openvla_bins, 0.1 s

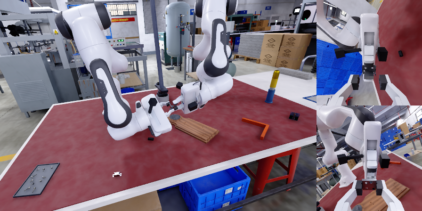R 51 8 731, 90 -42 11, 41 74 -53, 23. L 82 -2 732, -91 41 -10, 14 51 85, 35. Camera 519, -6 -90 -44

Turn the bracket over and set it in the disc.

128 128 128 128 128 128 0 125 129 128 128 128 128 112
